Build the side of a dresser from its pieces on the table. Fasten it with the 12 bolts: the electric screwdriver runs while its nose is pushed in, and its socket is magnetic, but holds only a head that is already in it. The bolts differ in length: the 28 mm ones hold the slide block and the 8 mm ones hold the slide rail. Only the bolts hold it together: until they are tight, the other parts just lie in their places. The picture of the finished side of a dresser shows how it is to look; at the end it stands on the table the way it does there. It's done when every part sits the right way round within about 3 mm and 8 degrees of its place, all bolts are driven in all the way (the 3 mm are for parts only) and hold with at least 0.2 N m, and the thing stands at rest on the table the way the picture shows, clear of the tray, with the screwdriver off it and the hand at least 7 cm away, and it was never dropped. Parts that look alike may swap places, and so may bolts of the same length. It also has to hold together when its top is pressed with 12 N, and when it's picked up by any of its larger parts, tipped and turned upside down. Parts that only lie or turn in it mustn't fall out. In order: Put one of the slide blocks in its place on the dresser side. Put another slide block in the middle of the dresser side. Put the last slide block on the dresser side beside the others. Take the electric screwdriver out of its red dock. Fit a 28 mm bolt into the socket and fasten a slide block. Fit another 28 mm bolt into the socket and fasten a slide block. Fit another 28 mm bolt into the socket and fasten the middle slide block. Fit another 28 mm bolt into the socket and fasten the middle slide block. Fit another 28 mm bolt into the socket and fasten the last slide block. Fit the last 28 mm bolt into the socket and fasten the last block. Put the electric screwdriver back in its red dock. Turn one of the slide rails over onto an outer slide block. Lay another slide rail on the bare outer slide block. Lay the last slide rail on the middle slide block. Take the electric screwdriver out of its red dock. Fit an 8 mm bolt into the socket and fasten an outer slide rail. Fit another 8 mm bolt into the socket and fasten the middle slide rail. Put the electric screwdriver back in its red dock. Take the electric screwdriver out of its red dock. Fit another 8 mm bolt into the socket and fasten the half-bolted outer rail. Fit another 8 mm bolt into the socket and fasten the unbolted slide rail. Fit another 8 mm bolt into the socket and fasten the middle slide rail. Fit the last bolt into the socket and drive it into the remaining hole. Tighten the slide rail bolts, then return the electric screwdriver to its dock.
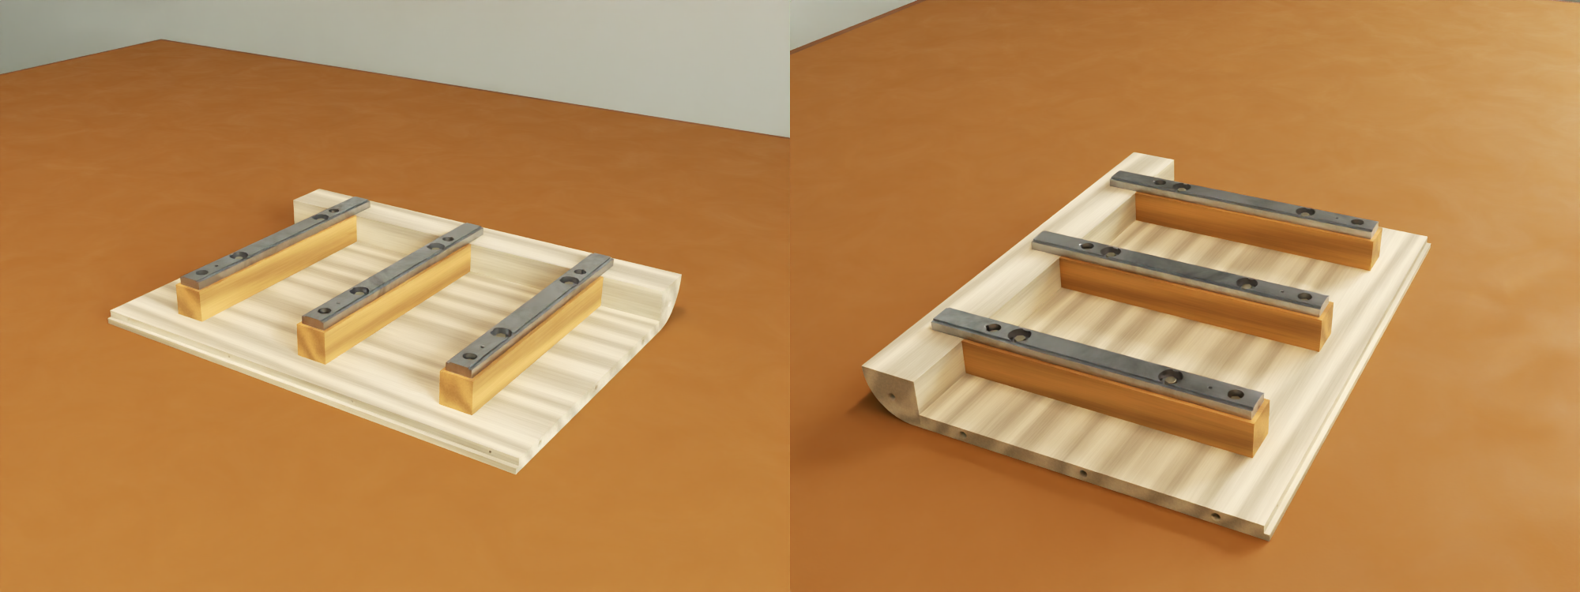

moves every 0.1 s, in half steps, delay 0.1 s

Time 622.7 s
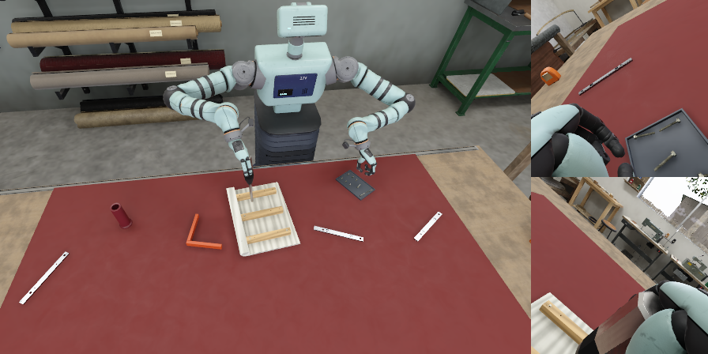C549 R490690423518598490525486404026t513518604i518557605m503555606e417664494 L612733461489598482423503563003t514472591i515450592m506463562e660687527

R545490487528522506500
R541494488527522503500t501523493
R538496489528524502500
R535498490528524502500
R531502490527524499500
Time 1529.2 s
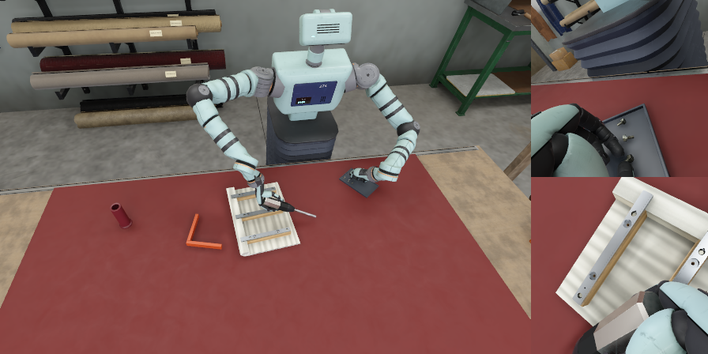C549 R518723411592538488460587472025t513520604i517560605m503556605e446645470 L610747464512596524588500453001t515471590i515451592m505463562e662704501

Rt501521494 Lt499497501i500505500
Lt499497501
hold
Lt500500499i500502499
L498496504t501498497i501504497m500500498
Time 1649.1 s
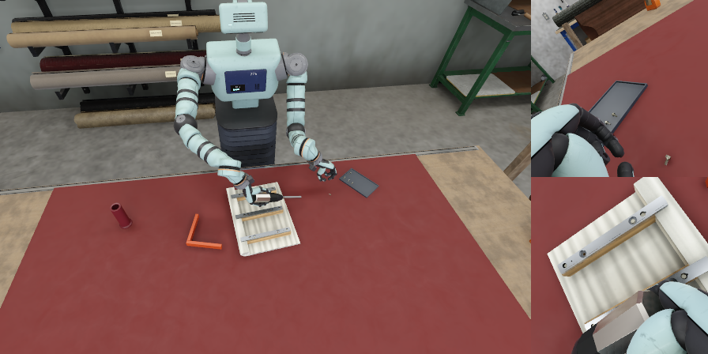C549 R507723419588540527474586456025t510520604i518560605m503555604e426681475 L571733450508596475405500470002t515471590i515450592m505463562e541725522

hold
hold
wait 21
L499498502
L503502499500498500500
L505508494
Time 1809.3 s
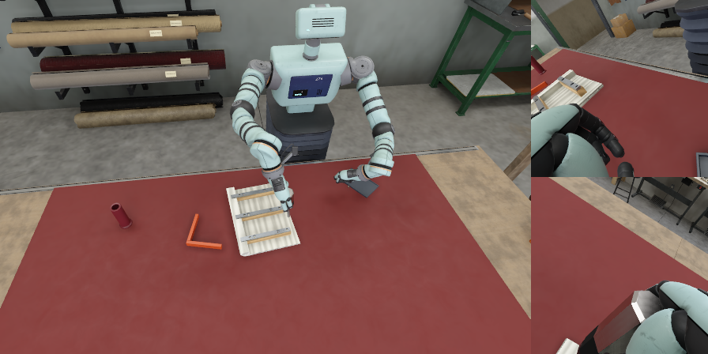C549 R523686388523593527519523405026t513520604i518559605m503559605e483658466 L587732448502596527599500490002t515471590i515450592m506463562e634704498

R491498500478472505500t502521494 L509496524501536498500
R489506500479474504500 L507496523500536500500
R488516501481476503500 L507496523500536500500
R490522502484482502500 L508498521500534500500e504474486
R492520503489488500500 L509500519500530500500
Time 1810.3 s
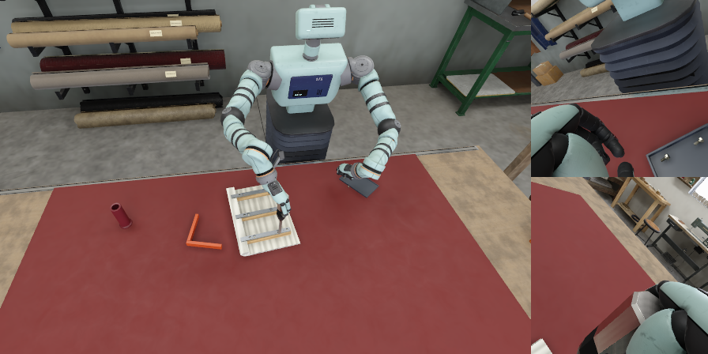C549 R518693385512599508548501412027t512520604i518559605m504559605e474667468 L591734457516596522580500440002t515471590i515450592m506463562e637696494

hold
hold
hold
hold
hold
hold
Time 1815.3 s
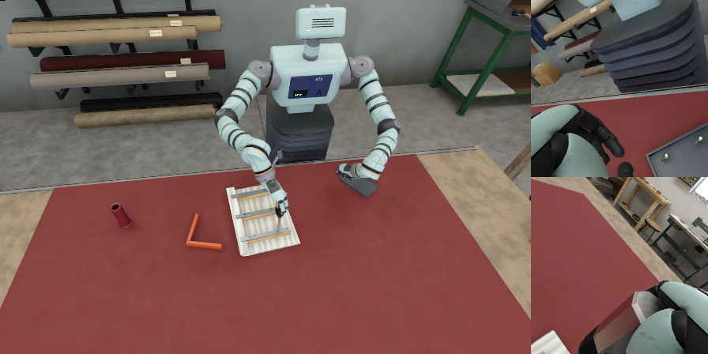C549 R517696390512599508547502412027t513520604i518559605m504559605e467670471 L591734457516596522580500440002t515471590i515450592m506463562e636696494

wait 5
R498494504
R499496502
hold
R501496503
R500498504
R500498504
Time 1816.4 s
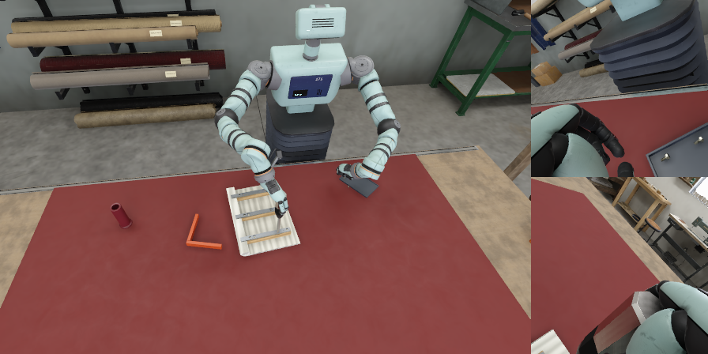C549 R517697390512599508547502412027t513520604i518559605m504559605e468671471 L591734457516596522580500440002t515471590i515450592m506463562e636696494

R501498503
R501498503
R501498503
R500498504
R502498505
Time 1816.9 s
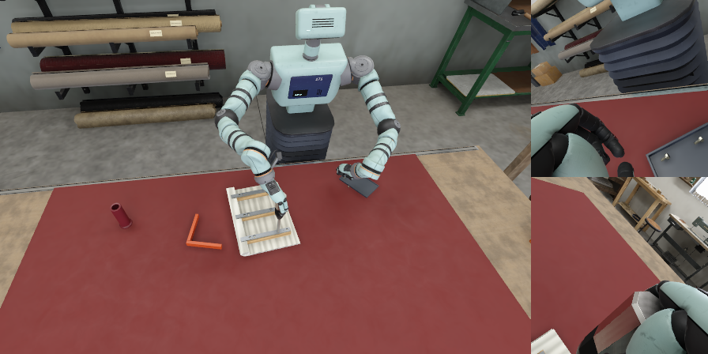C549 R517698390512599508548502412027t513520604i518559605m504559605e468671471 L591734457516596522580500440002t515471590i515450592m506463562e636696494

R502498505
R503500503
R501500503
R501494503
Rt504522493
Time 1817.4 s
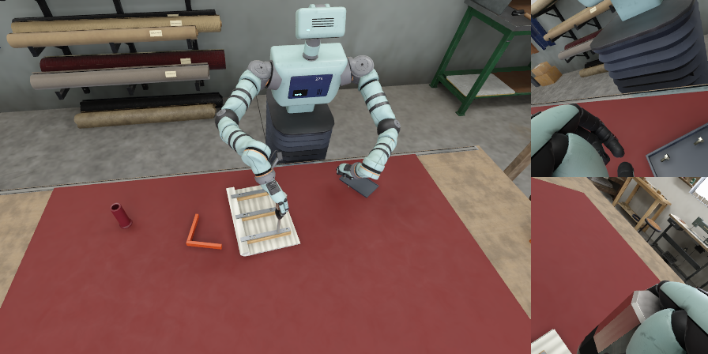C549 R517698390512599508547501412027t513520604i518559605m504559605e468672471 L591734457516596522580500440002t515471590i515450592m506463562e636696494

hold
hold
Rt502522493
hold
hold
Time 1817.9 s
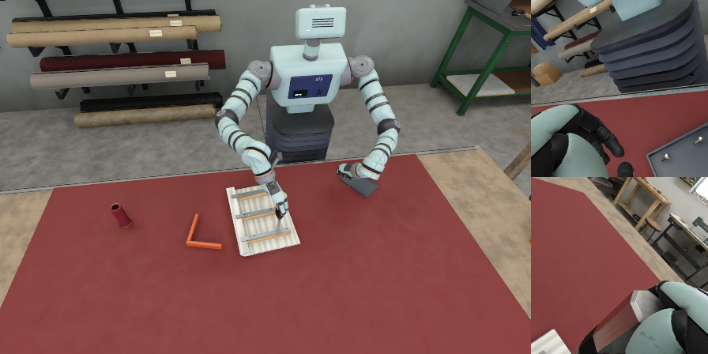C549 R517698390512599508547502412027t514520604i518559605m504558605e468671471 L591734457516596522580500440002t515471590i515450592m506463562e636696494

hold
Rt502520494i499483495m500497499
R500494504499500502500t502518495i499484495
R499494506498500504500t502517495m500498499
R501496507498500504500
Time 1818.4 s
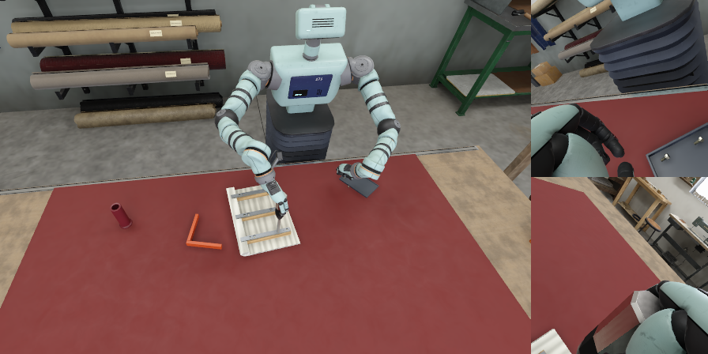C549 R517698390512599508547502412027t513520604i517559605m504558605e468671471 L591734457516596522580500440002t515471590i515450592m506463562e636696494

R501496507496500505500t502516496i499485496
R502496505496500505500
R501496503496500505500
Rt501516496m501499500
R501494503499500502500i500486496
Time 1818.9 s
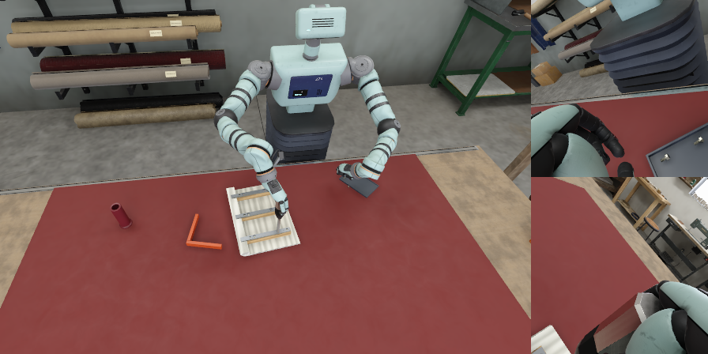C549 R517698390508600505547501412027t514519604i517559605m504558604e467671471 L591734457516596522580500440002t515471590i515450592m506463562e636696494

R501494503499500502500t501515496
hold
Rt501515496
hold
hold
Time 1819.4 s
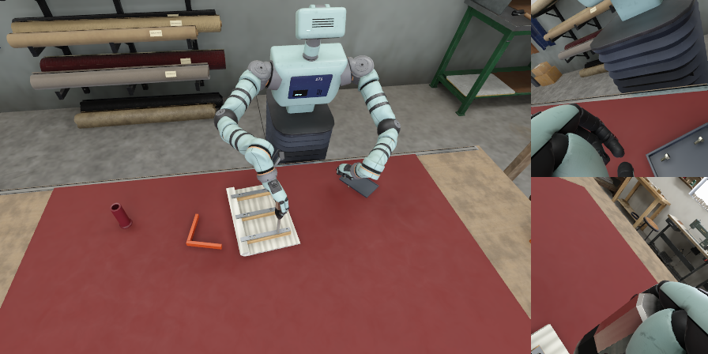C549 R517698390507600504547501412027t514519604i517559605m504559605e467671471 L591734457516596522580500440002t515471590i515450592m506463562e636696494

hold
hold
R502496505m500498499
R502500505t500515496
R501506503
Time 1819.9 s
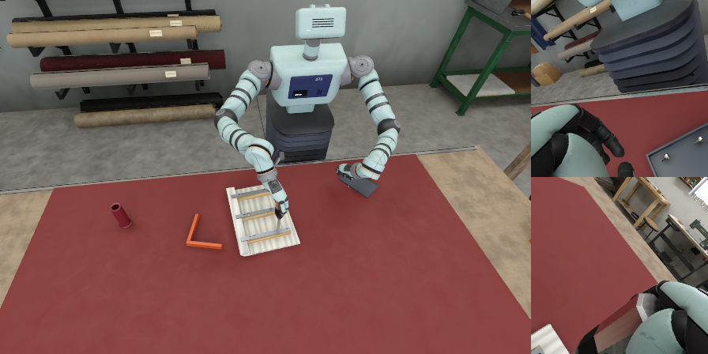C549 R517698390507600504547501412027t513519604i517559605m504559605e467671471 L591734457516596522580500440002t515471590i515450592m506463562e636696494

R499512502
R499514502
R501516503t502515496
R501518503
R499520502
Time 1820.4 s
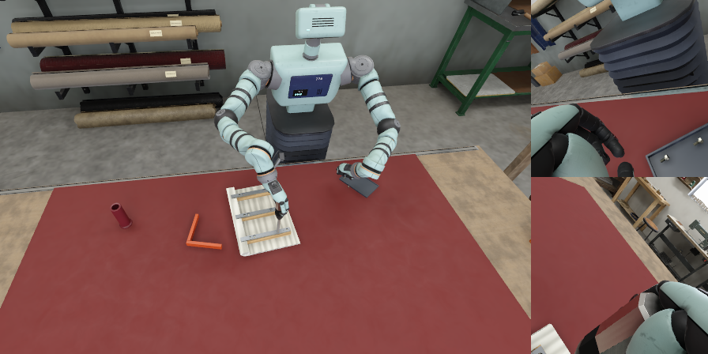C549 R518700391507600504547500412027t512519604i517559605m504559604e467672471 L591734457516596522580500440002t515471590i515450592m506463562e636696494

R497522501t502515497
R498524499i500488497m500497499
R498526499
R497526501
R497526501t502516496
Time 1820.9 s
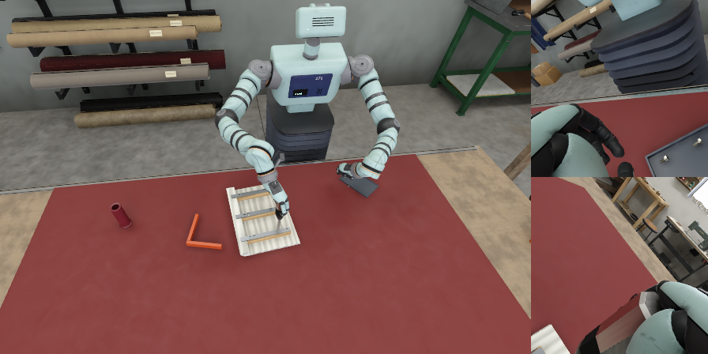C549 R518700391507600503547499412027t512519604i518559605m504558604e467673471 L591733458516596521580500440002t515471590i515450592m506463562e636696494

hold
R497526501
hold
hold
R496526500
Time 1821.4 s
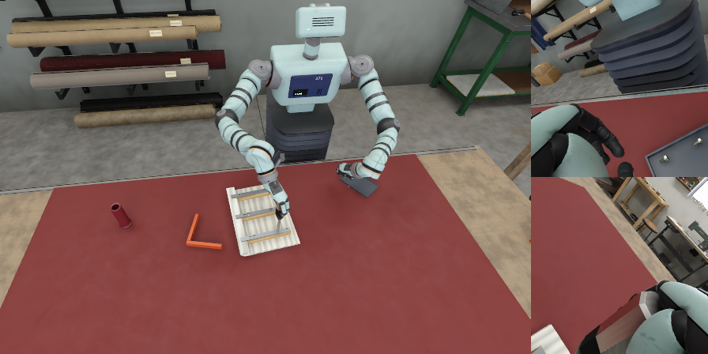C549 R518700391507600503548499412027t512519604i518559605m504558604e467673471 L591734458516596522580500440002t515471590i515450592m506463562e636696494

hold
hold
hold
hold
R497526501
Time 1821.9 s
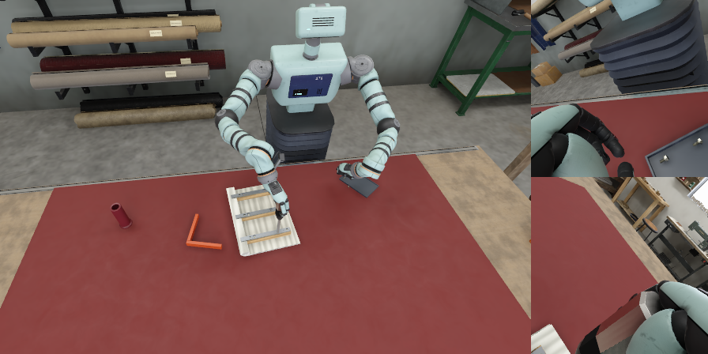C549 R518700390507600503548499412027t512519604i518559605m504558604e467673471 L591733458516596521580500440002t515471590i515450592m506463562e636696494

hold
hold
hold
hold
hold
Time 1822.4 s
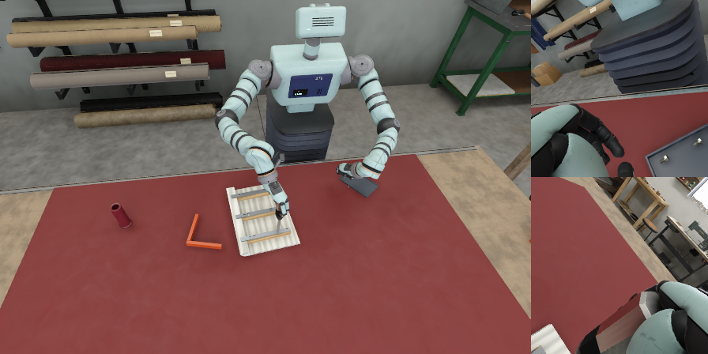C549 R518701390507600503548499412027t512519604i518559605m504558604e467673471 L591733458516596521580500440002t515471590i515450592m506463562e636696494

hold
Re513534501
Rt509515497
R497526501
hold
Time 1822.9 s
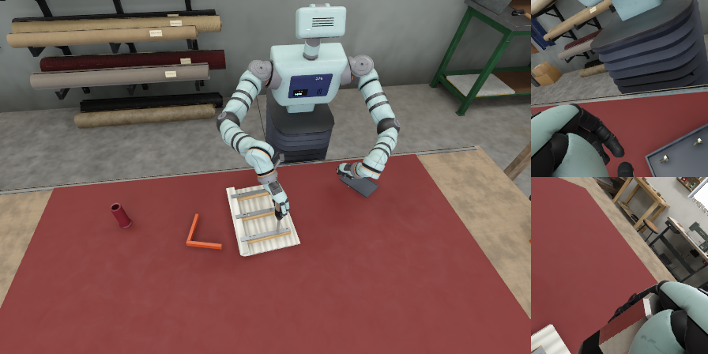C549 R518701390507600503548499412027t506519603i519558605m504559604e468676471 L591733458516596521580500440002t515471590i515450592m506463562e636696494

hold
hold
hold
hold
hold
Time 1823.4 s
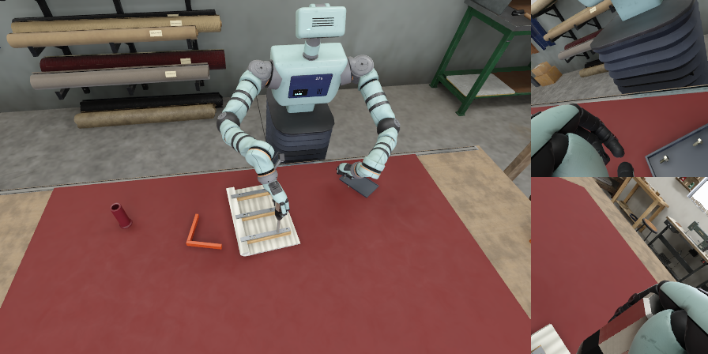C549 R518701390507600503548499412027t507519603i518558605m504559604e468676471 L591733458516596521580500440002t515471590i515450592m506463562e636696494

hold
hold
R497528501
hold
R497526503
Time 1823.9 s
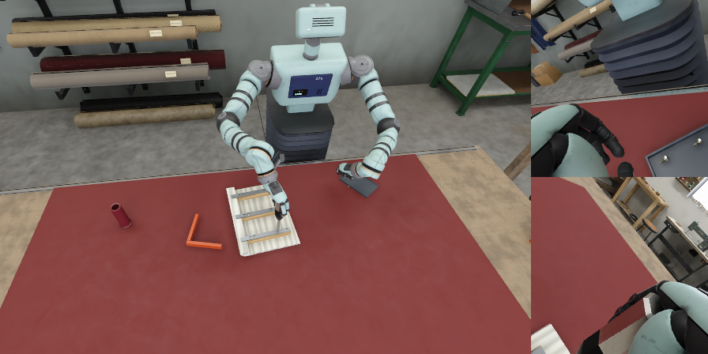C549 R518701390507600503547499412027t507519603i518558605m504559604e468676471 L591733458516596521580500440002t515471590i515450592m506463562e636696494

hold
hold
R497526501
hold
hold
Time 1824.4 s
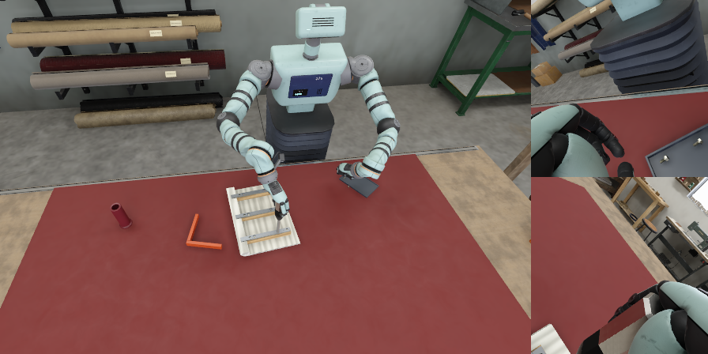C549 R518701391507600503547499412027t507519603i518558605m504559604e468676471 L591733458516596521580500440002t515471590i515450592m506463562e636696494

hold
Re511520500
hold
hold
Rt507520495i499486496m500496499
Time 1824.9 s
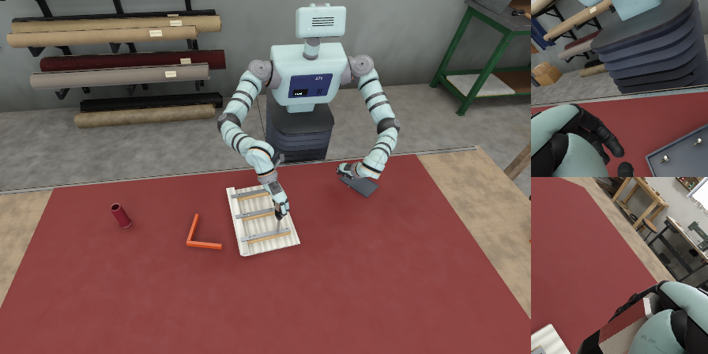C549 R518701390507600503547499412027t507519603i518558605m504559604e469677471 L591733458516596521580500440002t515471590i515450592m506463562e636696494

R497522501t508522494i499485496m500495499
R497516503
R498506504502500501500t508522494
R497498507498500499500
R492496518492500494500t507522494i498484495
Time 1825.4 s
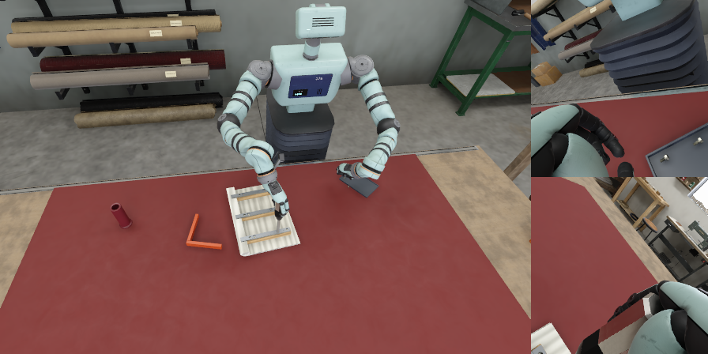C549 R517701391507600503548499412026t507520603i519558605m504559604e469677471 L591734457516596522580500440002t515471590i515450592m506463562e636696494

R485498528485500489500
R479504537478500486500
R477510542474500484500
R478514543474500484500
R481516542473500486500
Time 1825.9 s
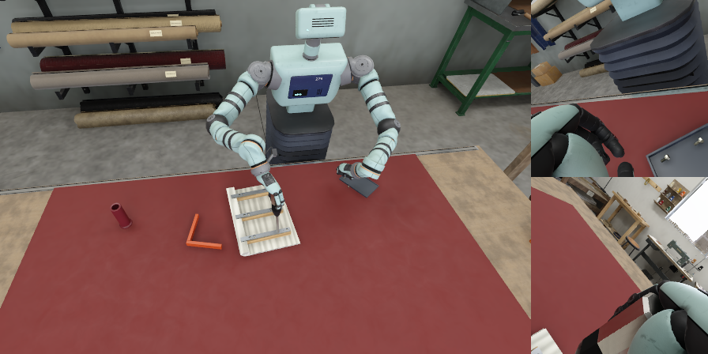C549 R514700397516598486546480414026t508520604i519558605m504559605e454685480 L591733457516596522580500440002t515471590i515450592m506463562e636696494

R484514541475500487500
R486504535480498486500t505522493
R488486526487498490500
R494468517
R511456509505502498500
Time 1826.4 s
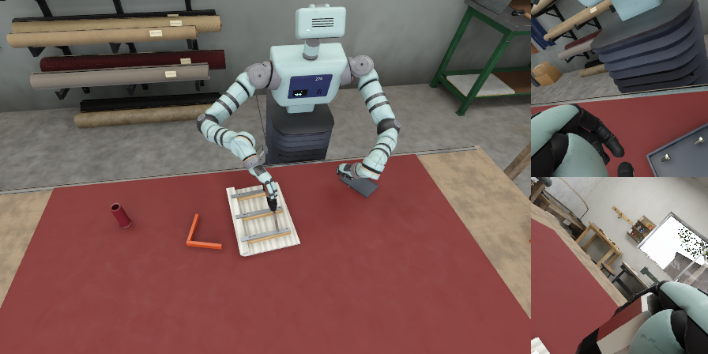C549 R509701405527590466543457421026t508520604i519559605m504559605e443693494 L591734457516596522580500440002t515471590i515450592m506463562e636696494

R530454502516504498500t504522493
R544464496526506496500
R550472492530510496500
R552478491532512497500
R556482492532514497500
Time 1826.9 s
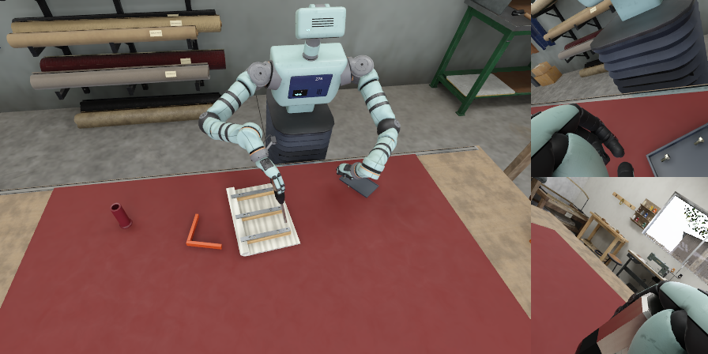C549 R517692405529594480538470412026t508520604i519558605m504559605e449685485 L591733457516596522580500440002t515471590i515450592m506463562e636696494

R556484492532516497500m500495498
R556486492530518496500
R552492491528518495500
R551496490528518495500
R549500494528520495500t504522493
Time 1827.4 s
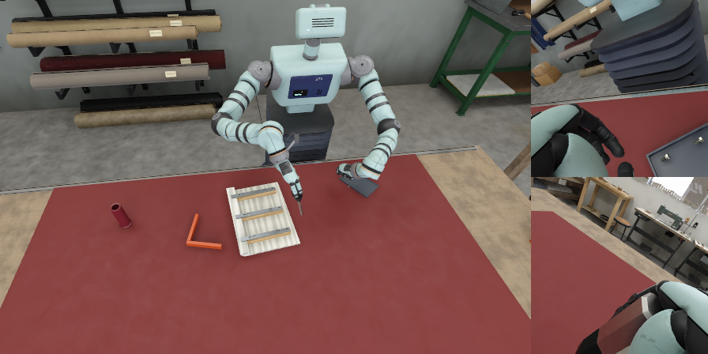C549 R532690403531595505523498403026t508520604i519559605m503559604e464677473 L591734457516596522580500440002t515471590i515450592m506463562e636696494

R546504496528520495500
R543506497527520493500
R542506499526520490500t505521494
R539508502526522490500
R537512501526522490500
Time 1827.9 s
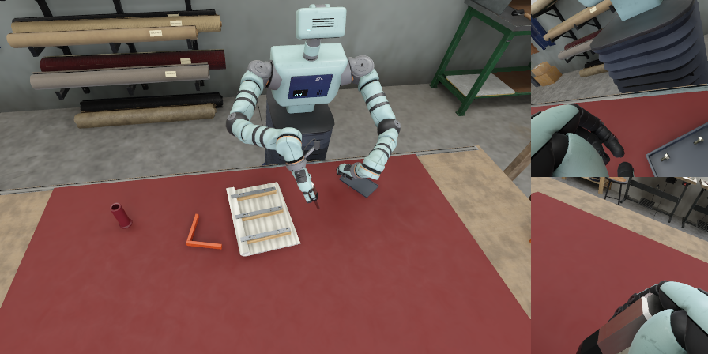C549 R545693401540588525505525403026t507520603i519559605m503559605e479672467 L591734457516596522580500440002t515471590i515450592m506463562e636696494

R538514499525522489500
R537514501525522489500
R533516504525522487500
R532516508524524487500
R531518510522524486500
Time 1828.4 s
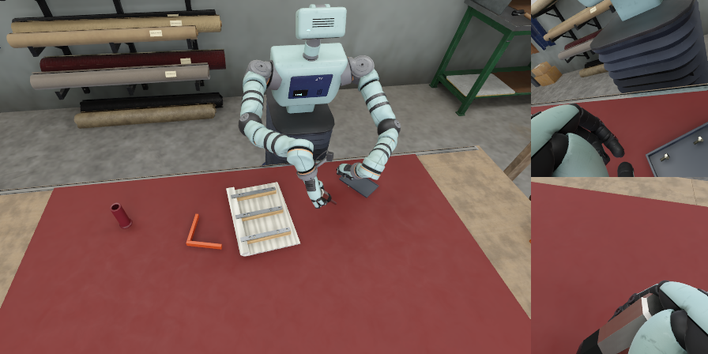C549 R556698401556575536490549413026t507520603i519559605m503559605e491671466 L591734457516596522580500440002t515471590i515450592m506463562e636696494

R532520512522524486500
R531522514524524487500t505521494
R530524516522524486500
R529524518522524486500
R529530519522524486500
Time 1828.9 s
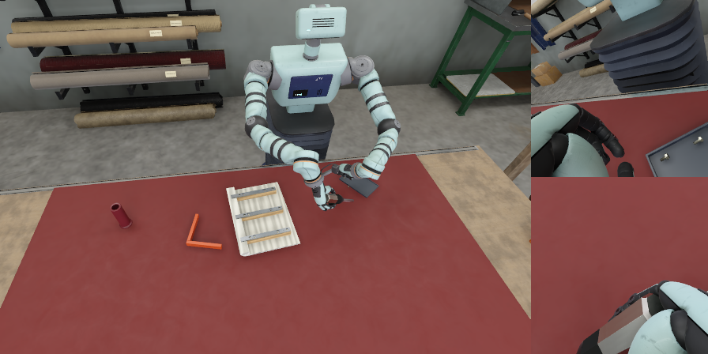C549 R566704403573558536480569430026t506520603i519559605m503559605e496675466 L591734457516596522580500440002t515471590i515450592m506463562e636696494

R529538519521524483500
R530548522521524483500
R529554524518524484500
R527552523516522485500
R520538518511516490500
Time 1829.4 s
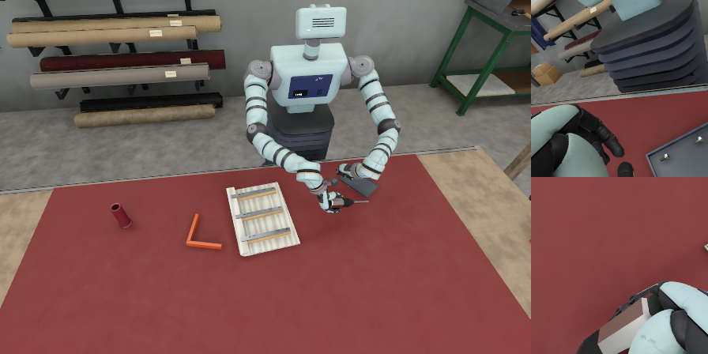C549 R575716408588540527477584450026t506521603i519559605m503559605e497686469 L591734457516596522580500440002t515471590i515450592m506463562e636696494

R512522512507510494500
R504508506503504497500
hold
hold
hold
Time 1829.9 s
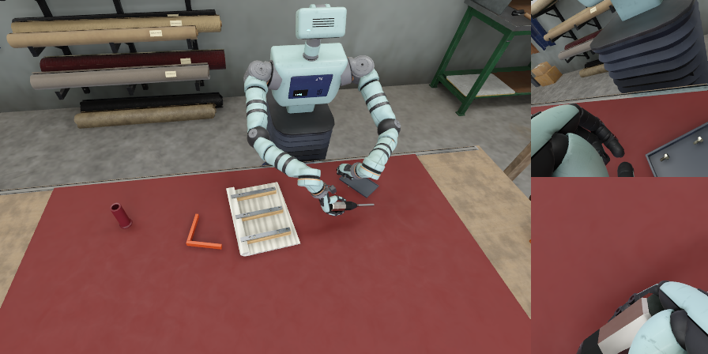C549 R578723410592533522478588458026t506521603i519559605m503559605e497691470 L591734457516596522580500440002t515471590i515450592m506463562e636696494

hold
hold
hold
hold
hold
hold
hold
hold
hold
hold
Rm501494498
Rt506521494
hold
hold
hold
hold
hold
hold
hold
hold
Rm500494498
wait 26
Rt506521494
hold
hold
hold
hold
hold
hold
hold
hold
hold
hold
hold
hold
hold
L501502507500502500500
L501508512
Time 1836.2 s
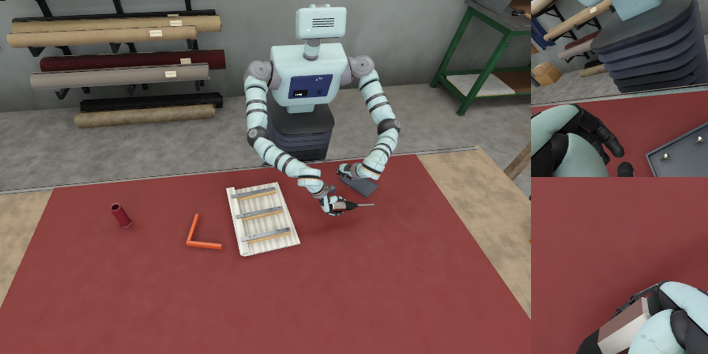C549 R578723410592533522478588458026t507521603i519559605m504559605e497691470 L591734457516596522580500440002t515471590i515450592m506463562e636696494

L505518518500506500500
L508526526500508500500e509510509
L508532530500508500500
L508534530500510500500
L506530525500508500500
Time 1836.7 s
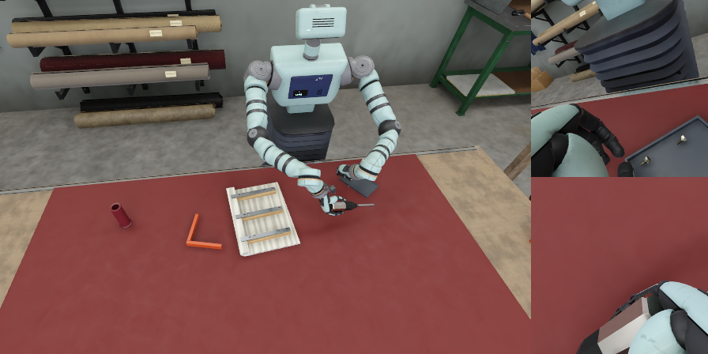C549 R578723410592533522478588458026t507521603i519559605m504559605e497691470 L593741463518596521576500435002t515471590i515450592m506463562e639700497

L505524518500504500500
L502518510
L499512506
L500508504
L501508503i499498502
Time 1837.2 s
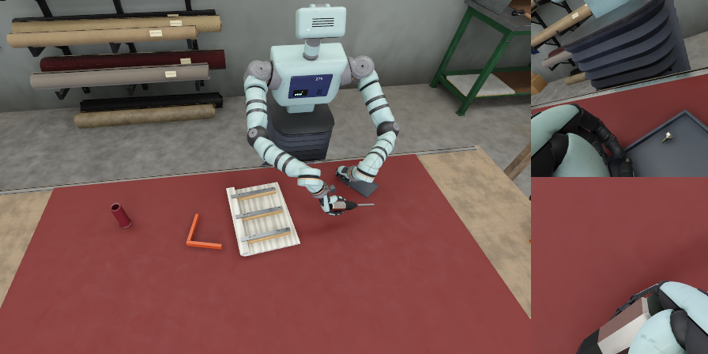C549 R578723410592533522478588458026t507521603i519559605m504559605e497691470 L594747466518596520574501433001t515471590i516452590m506463562e639704500

Li499497503
Lt500498500i499498503
Lt500495500i500501503
hold
Lt500496500i500502503
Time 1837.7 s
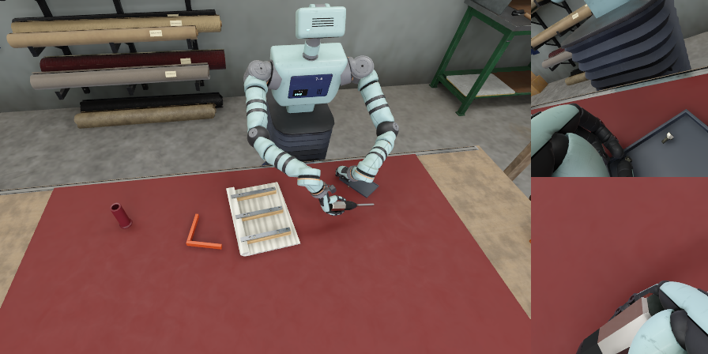C549 R578723410592533522478588458026t507521603i519559605m504559605e497691470 L594747466517596520574501433000t515469590i516453589m506463562e639704500

Lt500496500i500502503
Lt500499499i499499502
Lt501497498i500501501m500500498
Lt501496497i500502500m500500497
L502498501500500500500t500495497i500503500
